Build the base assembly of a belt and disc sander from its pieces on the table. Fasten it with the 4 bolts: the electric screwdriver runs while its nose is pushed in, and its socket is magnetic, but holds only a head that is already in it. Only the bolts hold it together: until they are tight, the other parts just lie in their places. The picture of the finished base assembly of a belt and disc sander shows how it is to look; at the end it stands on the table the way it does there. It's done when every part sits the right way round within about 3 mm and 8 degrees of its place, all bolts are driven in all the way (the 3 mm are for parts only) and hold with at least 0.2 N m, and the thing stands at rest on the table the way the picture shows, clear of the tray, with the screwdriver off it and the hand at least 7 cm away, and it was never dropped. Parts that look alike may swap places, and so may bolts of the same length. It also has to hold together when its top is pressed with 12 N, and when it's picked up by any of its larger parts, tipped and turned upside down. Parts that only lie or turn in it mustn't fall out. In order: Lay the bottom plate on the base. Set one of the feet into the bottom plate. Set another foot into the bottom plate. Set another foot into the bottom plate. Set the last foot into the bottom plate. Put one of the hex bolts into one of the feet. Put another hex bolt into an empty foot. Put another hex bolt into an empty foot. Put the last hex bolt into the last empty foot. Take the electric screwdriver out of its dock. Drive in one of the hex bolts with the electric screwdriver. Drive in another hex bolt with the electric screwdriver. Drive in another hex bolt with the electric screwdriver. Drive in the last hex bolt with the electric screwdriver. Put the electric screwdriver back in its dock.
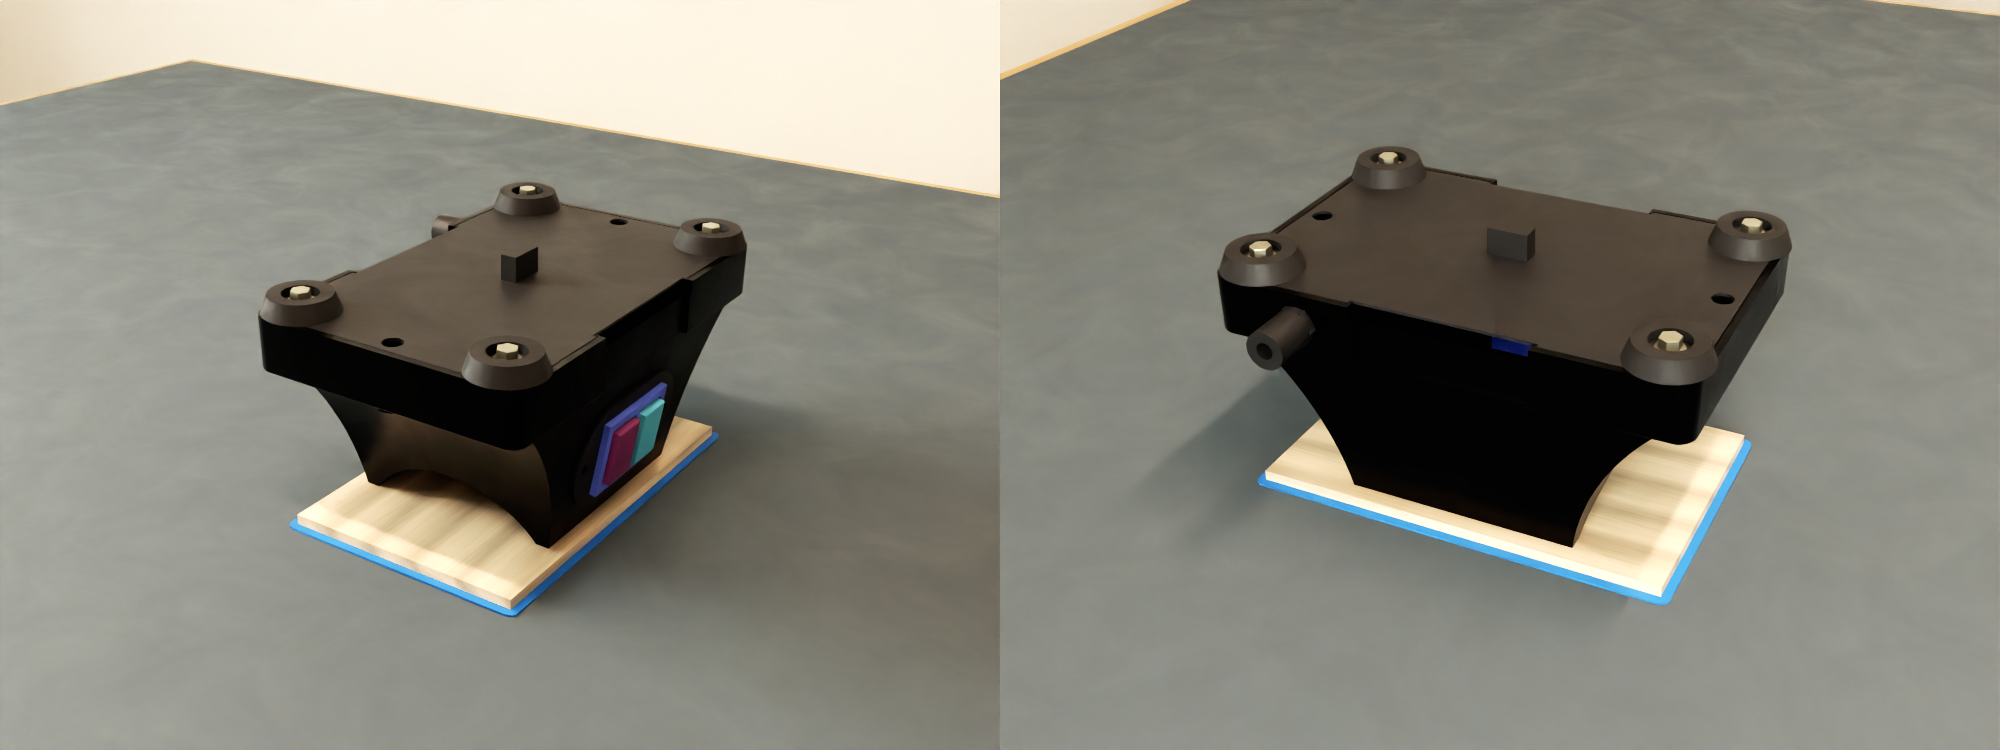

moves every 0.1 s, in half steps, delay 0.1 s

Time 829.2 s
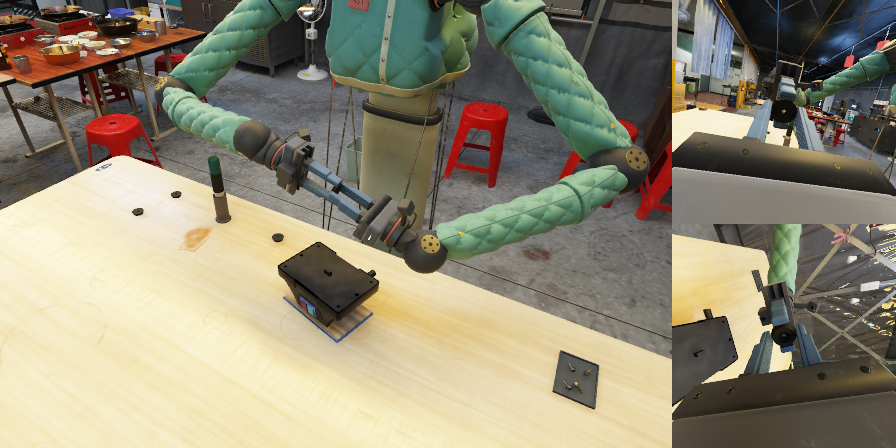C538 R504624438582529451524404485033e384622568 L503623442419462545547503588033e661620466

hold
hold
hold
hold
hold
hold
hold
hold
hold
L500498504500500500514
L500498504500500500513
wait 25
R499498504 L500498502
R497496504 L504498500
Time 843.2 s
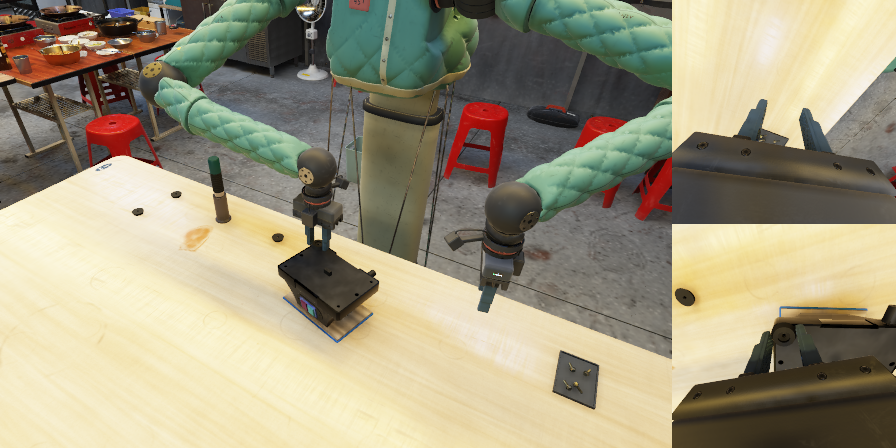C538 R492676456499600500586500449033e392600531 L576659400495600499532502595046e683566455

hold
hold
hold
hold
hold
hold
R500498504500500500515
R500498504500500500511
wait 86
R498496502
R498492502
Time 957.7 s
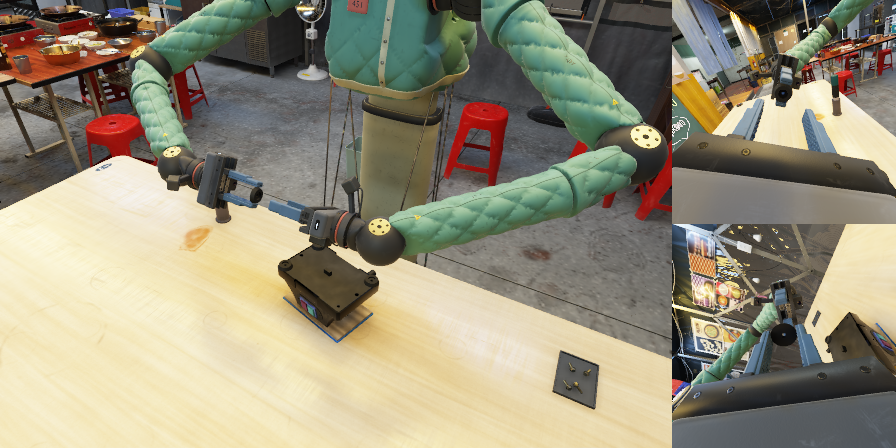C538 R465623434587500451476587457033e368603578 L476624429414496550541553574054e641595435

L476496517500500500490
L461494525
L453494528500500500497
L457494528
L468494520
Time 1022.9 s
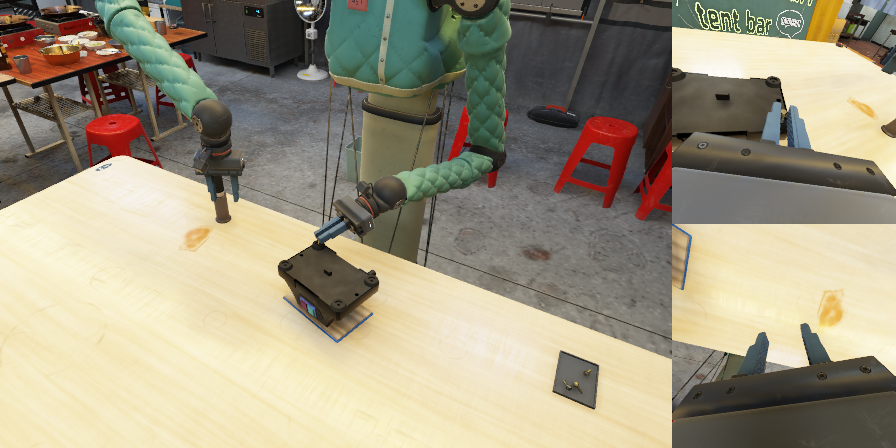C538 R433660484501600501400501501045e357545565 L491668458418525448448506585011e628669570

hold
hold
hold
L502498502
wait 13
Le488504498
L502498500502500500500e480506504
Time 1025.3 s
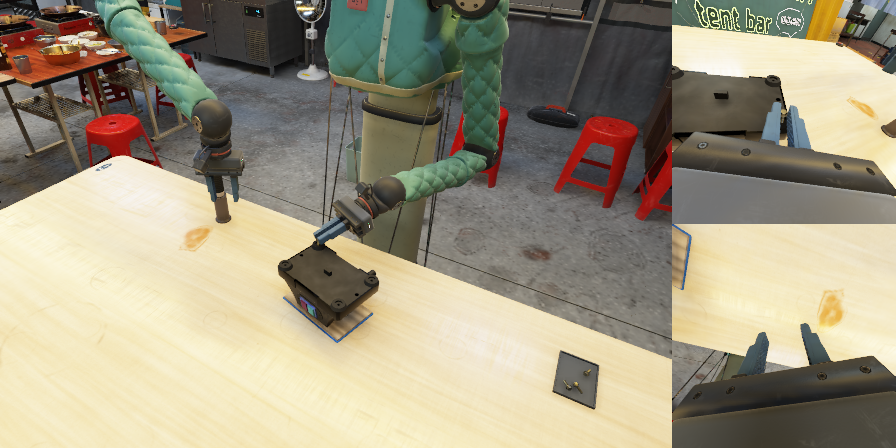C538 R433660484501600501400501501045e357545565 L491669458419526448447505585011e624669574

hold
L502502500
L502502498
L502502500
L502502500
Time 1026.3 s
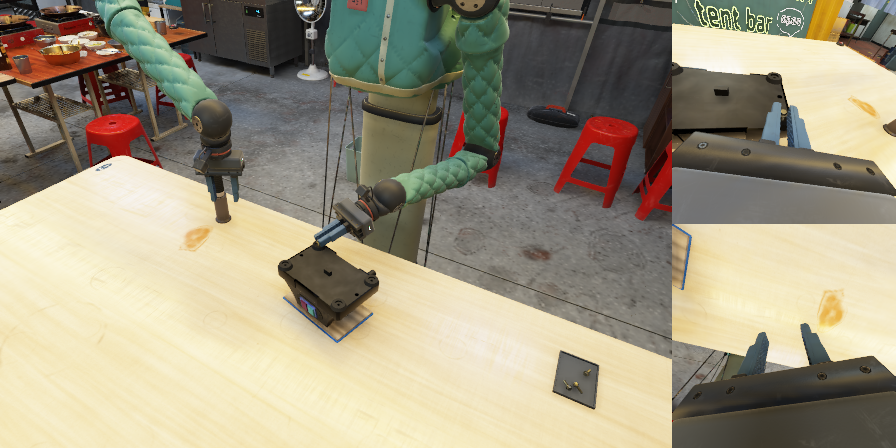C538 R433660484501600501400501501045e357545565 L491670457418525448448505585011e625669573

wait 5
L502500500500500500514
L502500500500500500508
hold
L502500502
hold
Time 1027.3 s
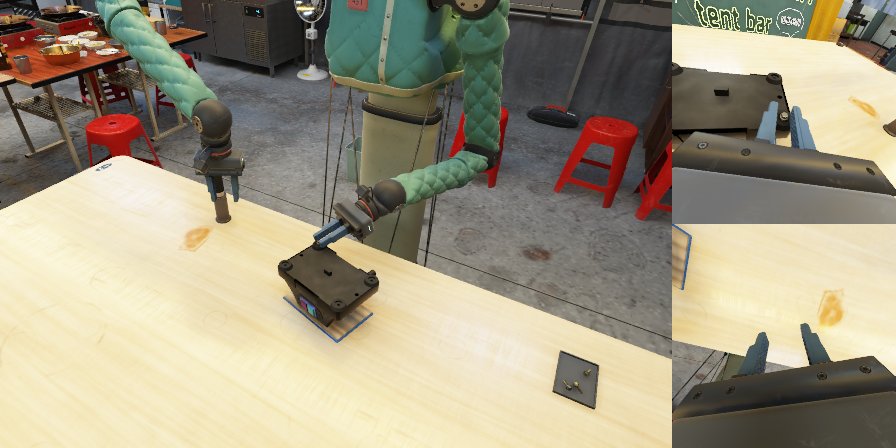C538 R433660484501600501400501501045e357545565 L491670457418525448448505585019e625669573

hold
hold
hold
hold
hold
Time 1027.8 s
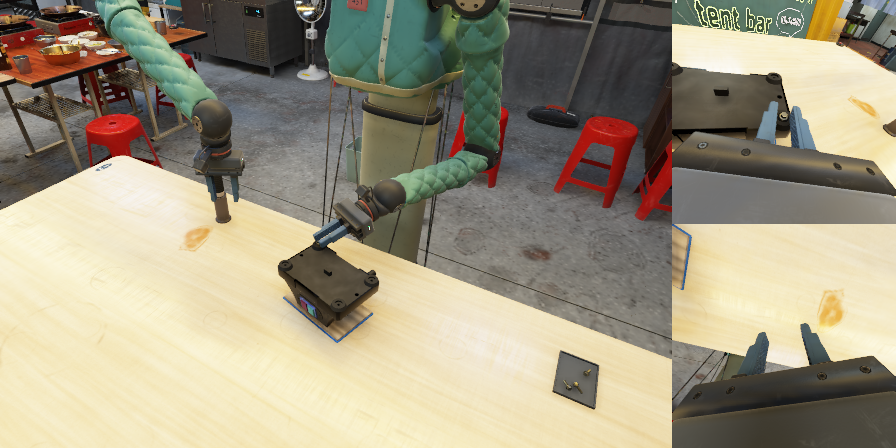C538 R433660484501600501400501501045e357545565 L491670457418525448448505585019e625669573

hold
hold
hold
hold
hold
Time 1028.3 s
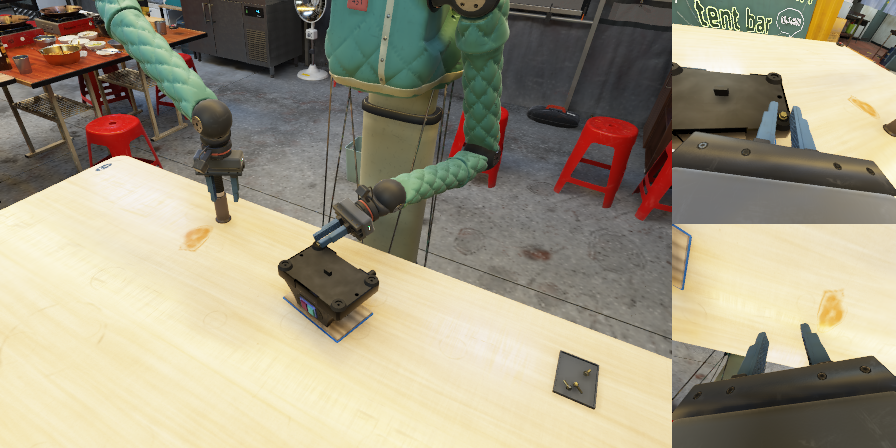C538 R433660484501600501400501501045e357545565 L491670457418525448448505585019e625669573

hold
hold
hold
hold
hold
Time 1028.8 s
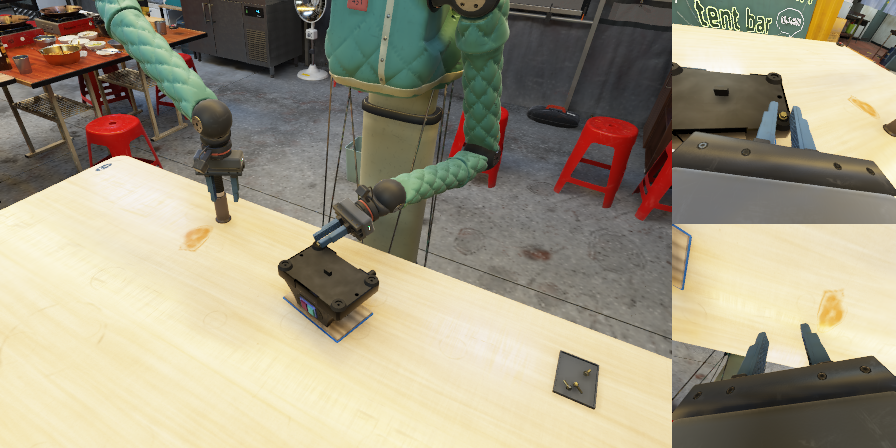C538 R433660484501600501400501501045e357545565 L491670457418525448448505585019e625669573

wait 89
L504498501
L506496501
L508494503
L511490507
L515488510
L520486512
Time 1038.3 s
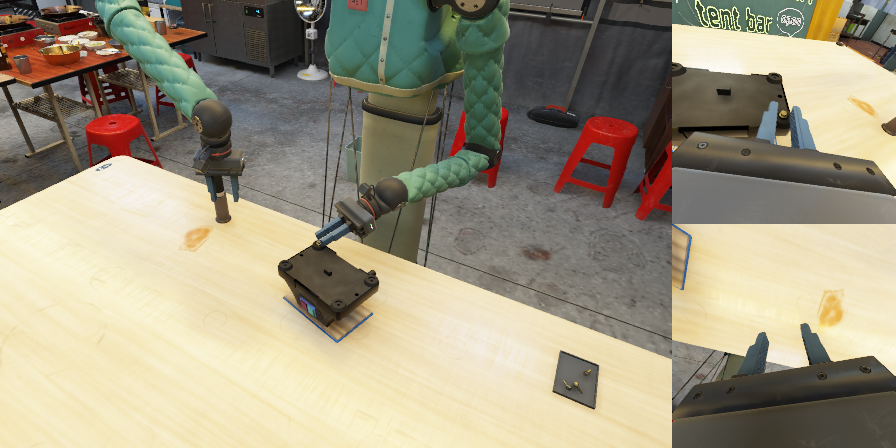C538 R433660484501600501400501501045e357545565 L493669458419526448448505585019e626669574

L527486507502500500500
L536488498506500499500
L548490484512498497500
L561494468517496494500
L571500457521494491500
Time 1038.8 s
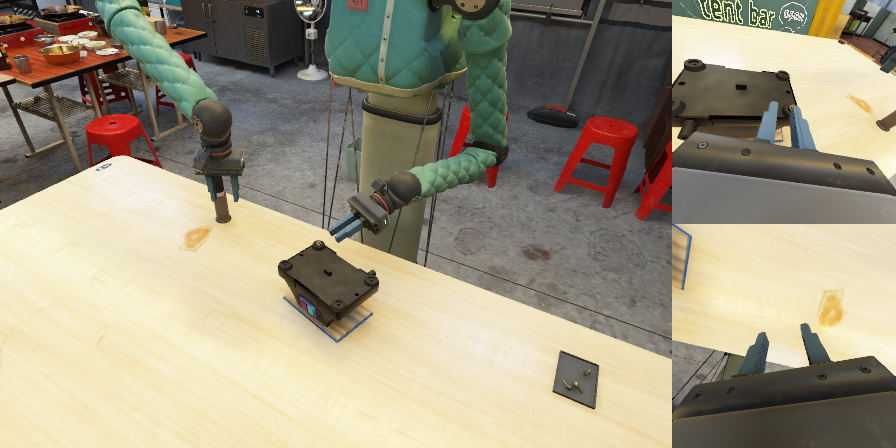C538 R433660484501600501400501501045e357545565 L503666457420531449447501585019e631667575

L579504452525492489500
L582506447527492489503
L582508445527490489500
L578510446525490489500
L580512446525488487496
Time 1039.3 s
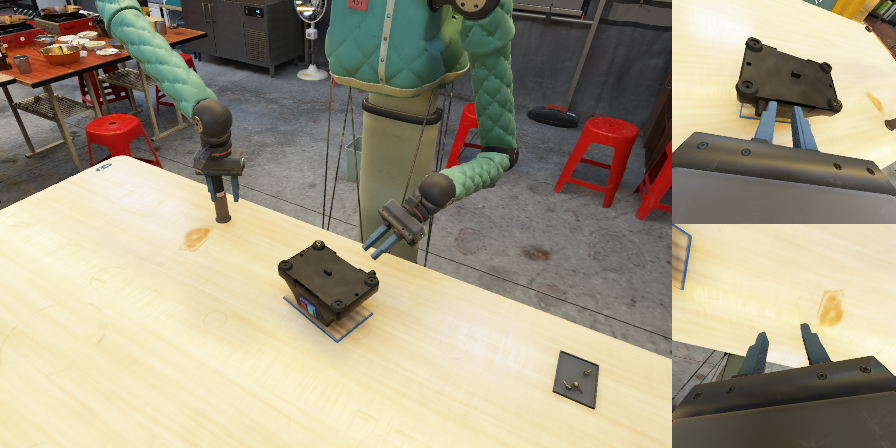C538 R433660484501600501400501501045e357545565 L524668443427550453440487579022e636667566

L578514446525488487500
L578514448525488487500
L580514448525488487500
L578512448522486485500
L578512448522486485500
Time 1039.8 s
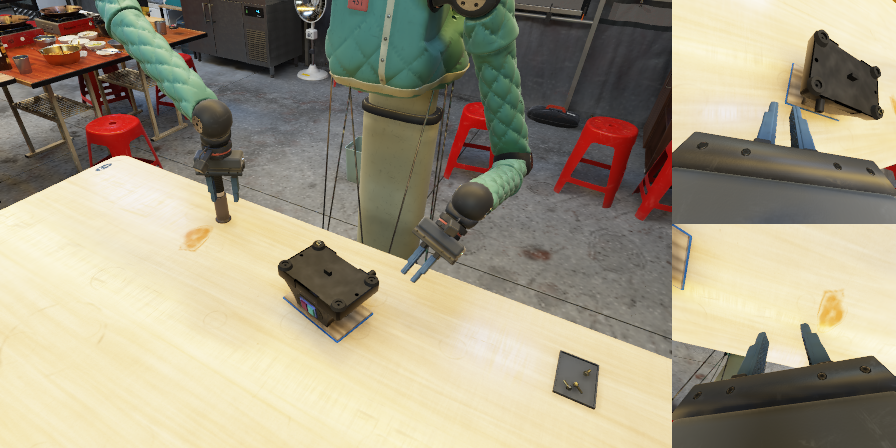C538 R433660484501600501400501501045e357545565 L545672427440569460429477567018e643665552

L580510450522486485500e514492438
L584512449522484485500
L581514452522484485500
L581512452520484485503e514488436
L583514451520484483500
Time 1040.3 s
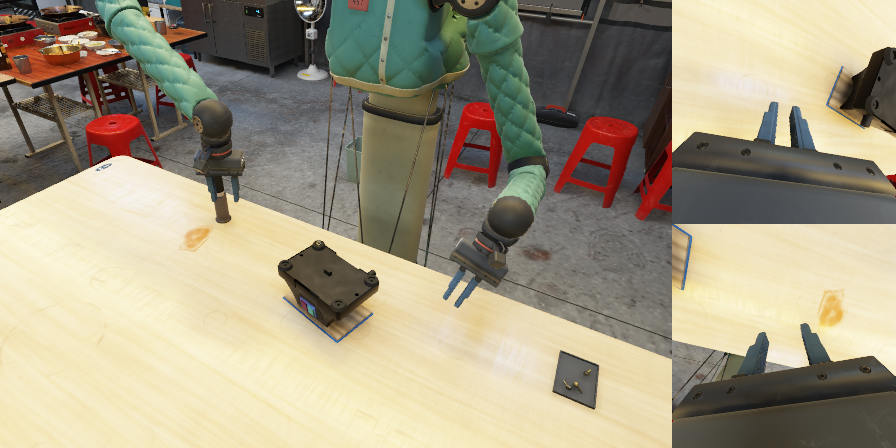C538 R433660484501600501400501501045e357545565 L567677413455584468418475551018e648662537

L578514450520484483500
L576512448518482484497e508484435
L578510448516482484500
L582510447518482482500e508478433
L578510448516482482500
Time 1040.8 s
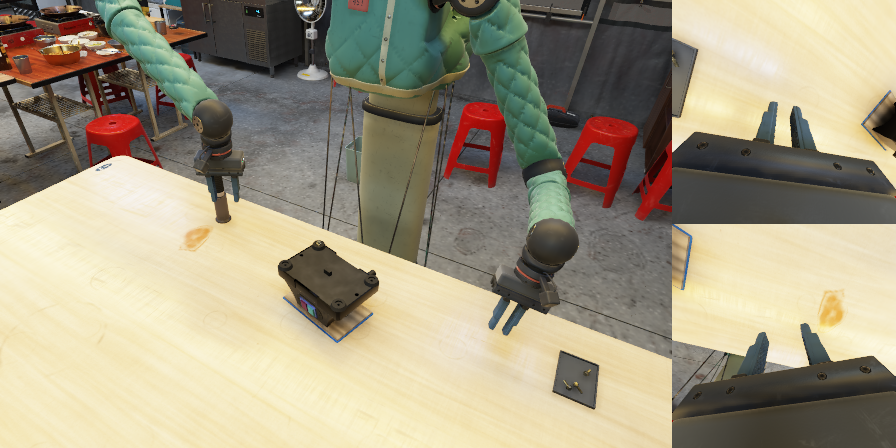C538 R433660483501600501400501501045e357545565 L589681397473594478407481532016e653658522

L580510448516482482500
L578512450516482482500e539452423
L578508448514482480500e545442422
L577508452512482480500e547436424
L565506460510484483500
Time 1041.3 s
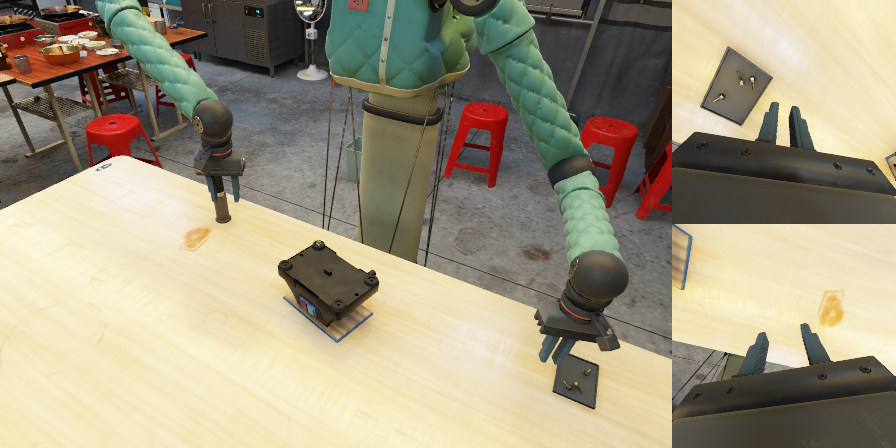C538 R433660483501600501400501501045e357545565 L610685382492599490401494513016e661647504

L553502469508488487500
L532500482505492491500
L517498492
L506496497
hold
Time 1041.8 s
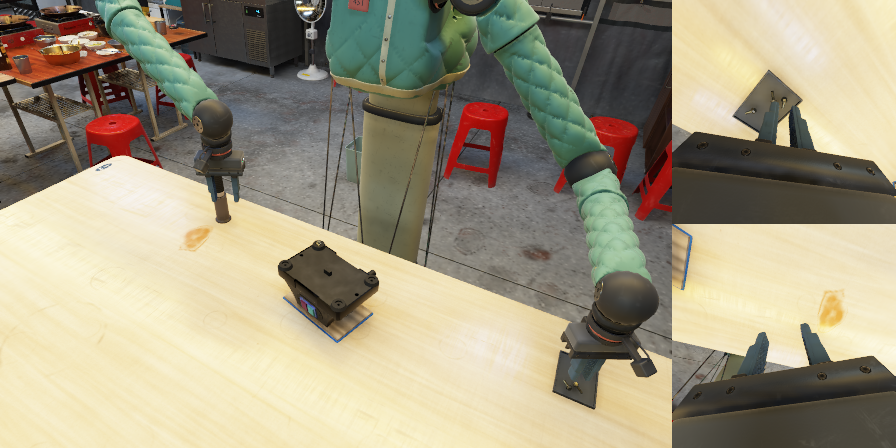C538 R433660483501600501400501501045e357545565 L621687375502600496400502505016e666639495

hold
hold
hold
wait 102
L500506500
L498516498
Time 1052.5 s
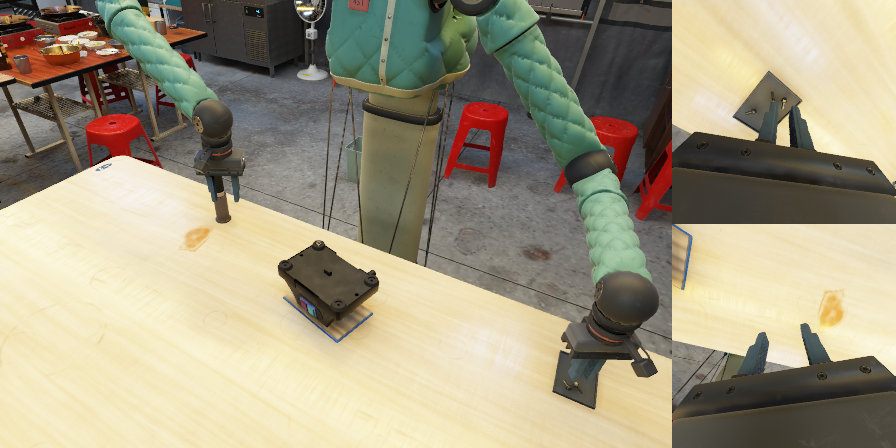C538 R433660483501600501400501501045e357545565 L621687375502600496400502505016e666639494

L497530494500498500500
L499540490
L499538492
L498530496
L499518504
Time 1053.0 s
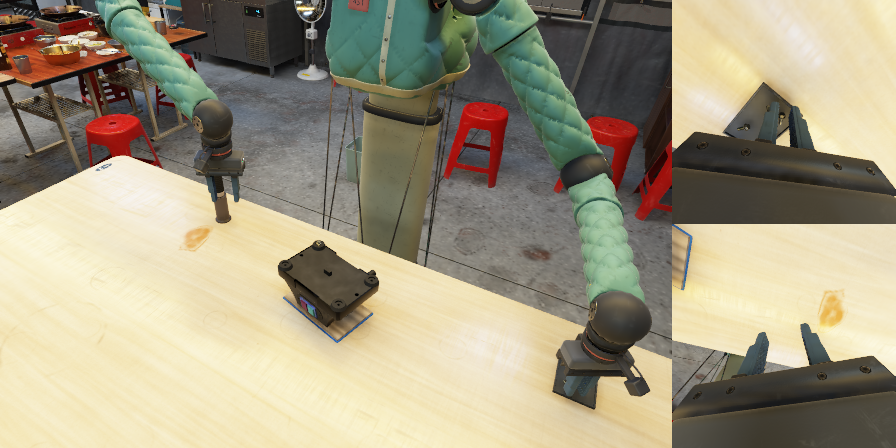C538 R433660483501600501400501501045e357545565 L621697373502600496400502504016e663640493

L499506510
L500498514
L500496516
L500496514
L499496508
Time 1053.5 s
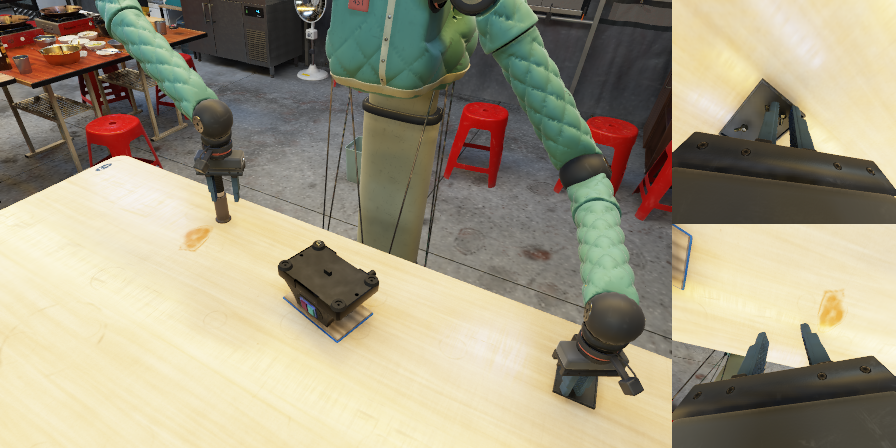C538 R433660484501600501400501501045e357545565 L620699375502600496400502504016e663641495

L499498506
L499498506500500500484
hold
hold
hold
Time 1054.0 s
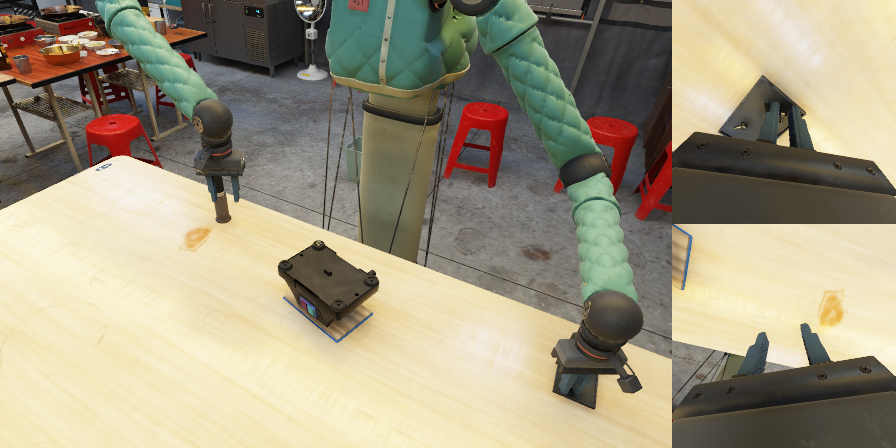C538 R433660483501600501400501501045e357545565 L620699376502600495400502504011e664641496

hold
hold
hold
hold
hold
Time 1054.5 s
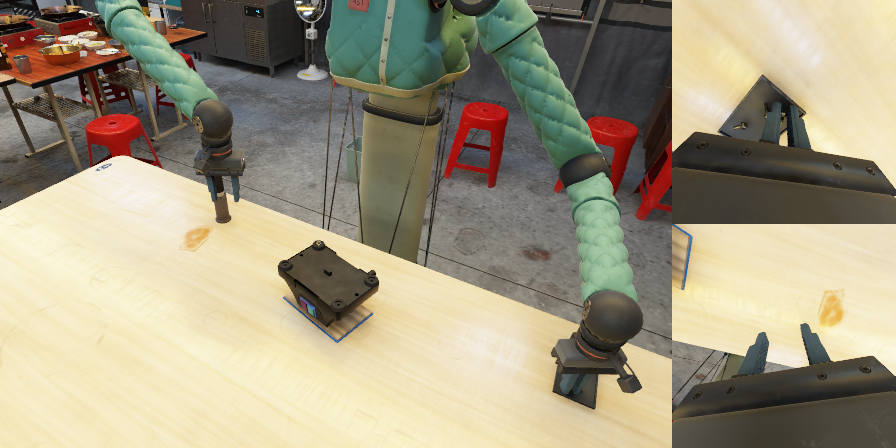C538 R433660483501600501400501501045e357545565 L620699376502600496400502504011e664641496

hold
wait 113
L500496502
L500492502
L500488502e489502489
L500482502
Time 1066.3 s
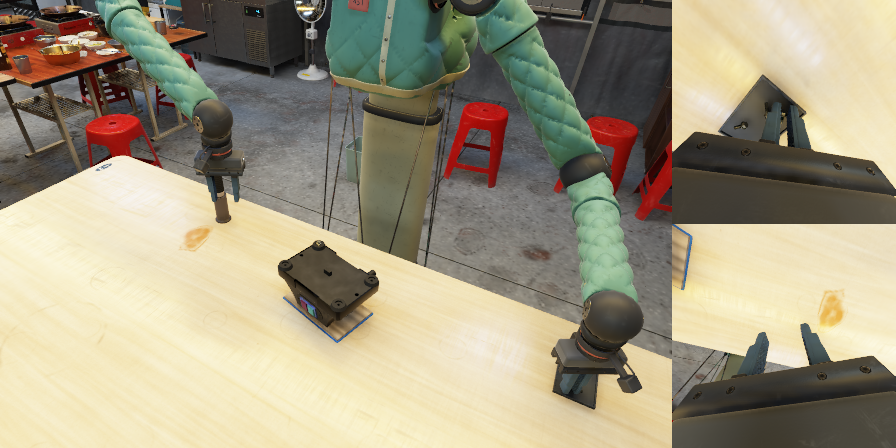C538 R433660483501600501400501501045e357545565 L620699376502600496400502504011e664641496

L498476502
L496474502500502500500
L487472506500506504500
L473470511501512510500
L456470518502520516500e487508496
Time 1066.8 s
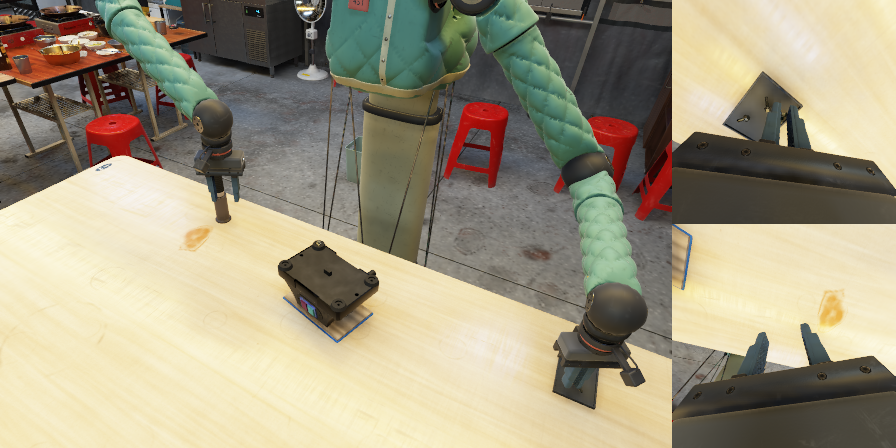C538 R433660483501600501400501501045e357545565 L619694376501600496400501506011e665640495

L438472524501530524500
L421474530500538530500
L414474535496542535500e478516505
L408476538495544537500
L406480536493544537500e469526508
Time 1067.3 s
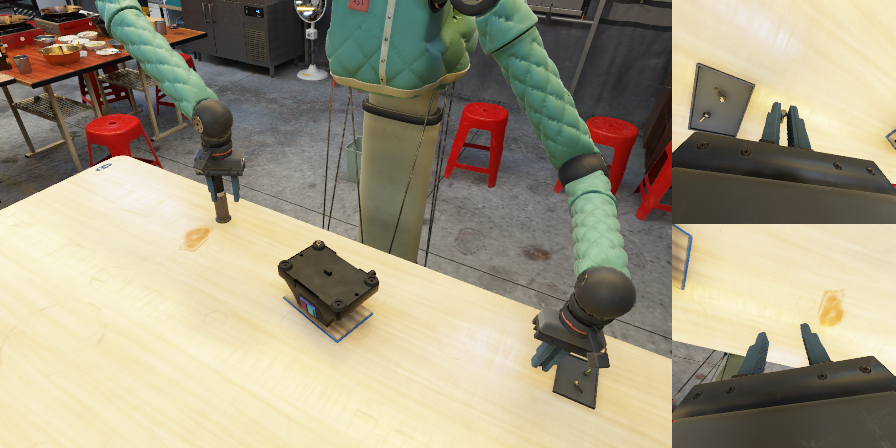C538 R433660483501600501400501501045e357545565 L601687383477597499409479536011e663642498

L406480536489542538500
L406478536487540538500
L406474538483540540500e461530513
L406474538481538541500
L408474536479536539500e451534514
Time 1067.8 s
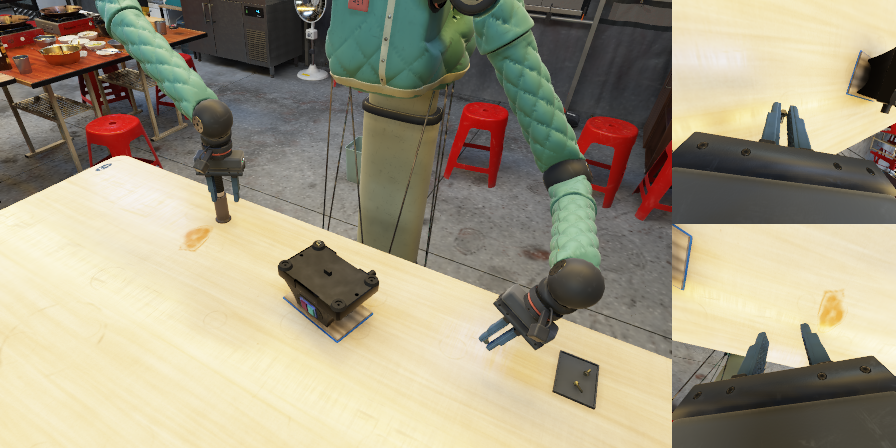C538 R433660483501600501400501501045e357545565 L576681393445583505443458570011e657649503

L407470534475534539500
L406472536475532541500e444536517
L408472536473530542500
L408470536469526542500e436536520
L410470536469524540500
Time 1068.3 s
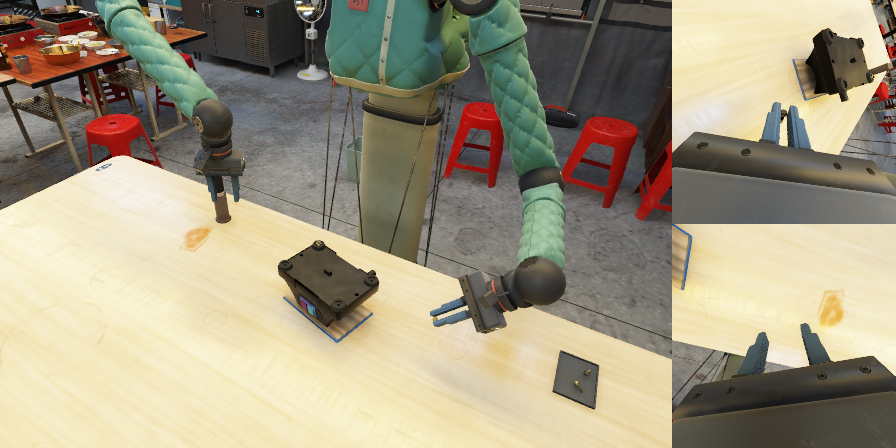C538 R433660483501600501400501501045e357545565 L551674403420559510484464592011e644658509

L412472535467522540500e428534521
L410472536465520543500
L419474532469514538500e424532524
L431476529470512534500
L444480523475508527500
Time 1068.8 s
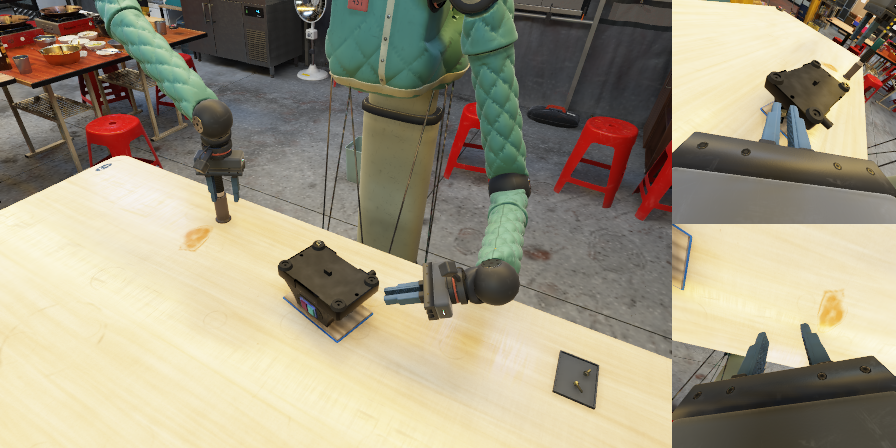C538 R433660484501600501400501501045e357545565 L527668412405529513512494599011e627667518

L466488514484504518500
L481494508491502511500
hold
hold
hold
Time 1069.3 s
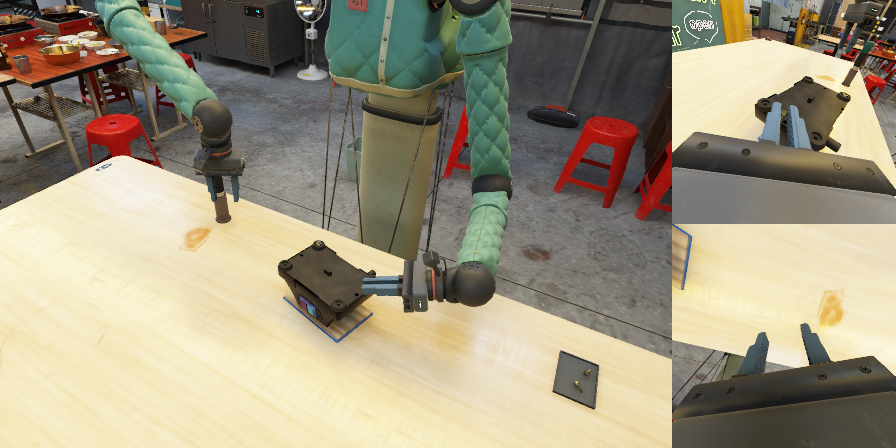C538 R433660484501600501400501501045e357545565 L518666415402516514516510598011e618670521

hold
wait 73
L498496500
L492496497
L479496493e473500479
L464496488498500500500
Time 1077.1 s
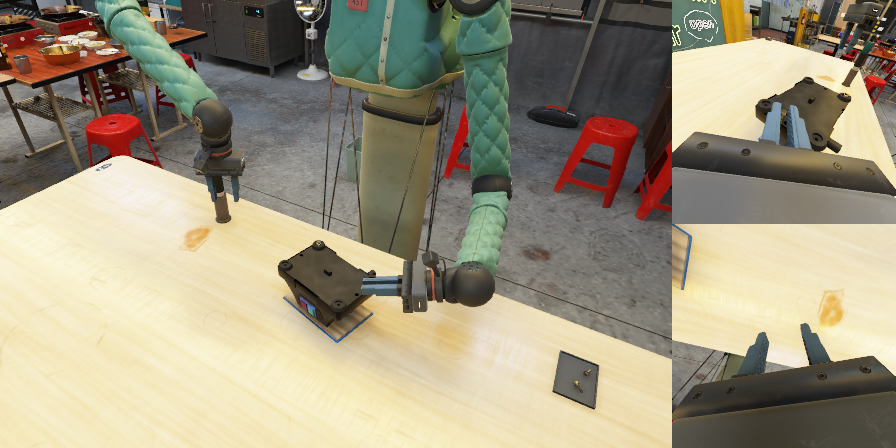C538 R433660484501600501400501501045e357545565 L517665415402516514516510598011e618670521

L458498485
L458500483
L464502488
L475504493
L488508498
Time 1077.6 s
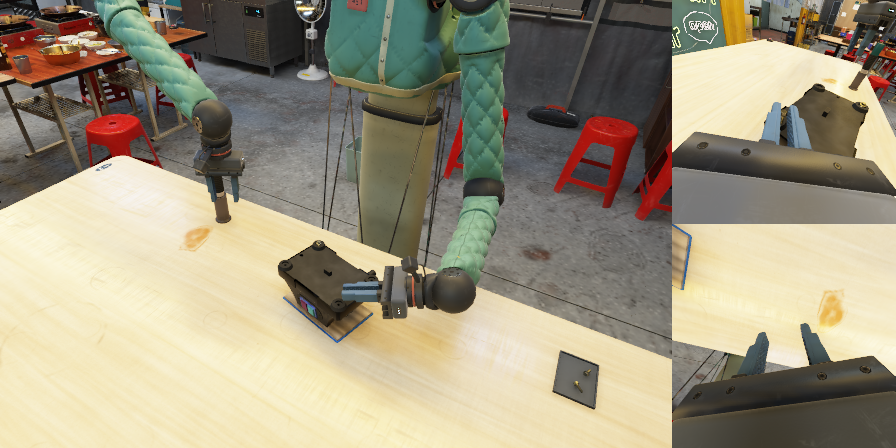C538 R433660483501600501400501501045e357545565 L507666410402516514516511598011e610670515

L496506499
L500502500
hold
hold
hold
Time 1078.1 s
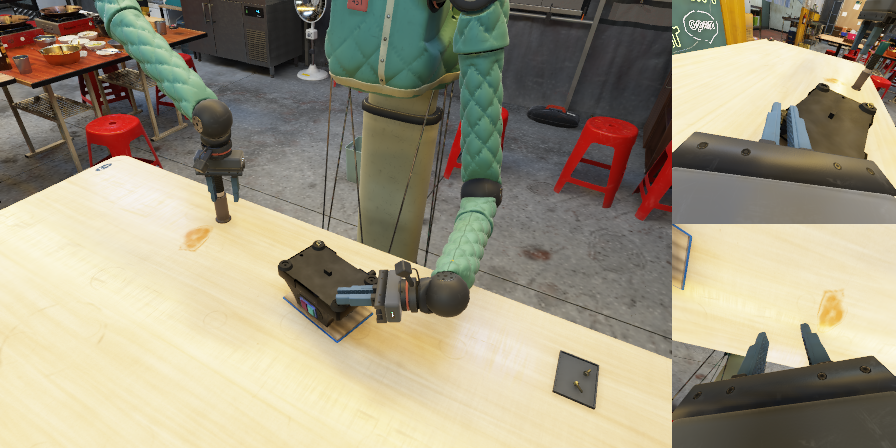C538 R433660484501600501400501501045e357545565 L504668410402516514516511598011e609670515

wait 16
L502498500500500502500
L502500500
L502500500
L502500502e487500492
L502500502
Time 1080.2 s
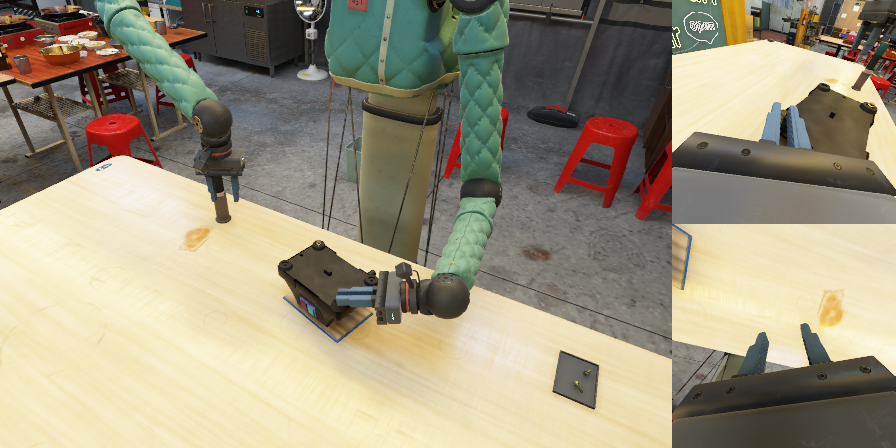C538 R433660484501600501400501501045e357545565 L505668409402515514516511598011e609671515

L500500502
hold
L502500500
L502500500
L500500500
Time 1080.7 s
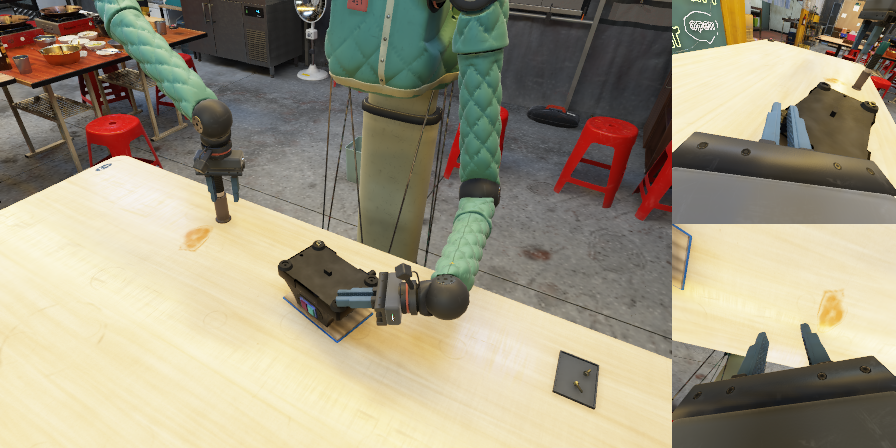C538 R433660484501600501400501501045e357545565 L505669409402515514516511598011e608671515

L500502502
L502502502
L502500502
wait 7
L502498502500500500514
L502498502500500500507
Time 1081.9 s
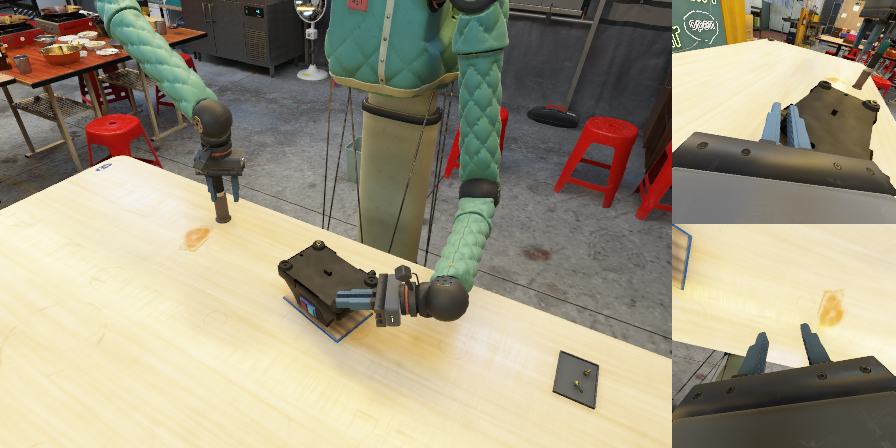C538 R433660484501600501400501501045e357545565 L504670409402515514516511598011e608671515

hold
hold
hold
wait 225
L502496502
L504494501
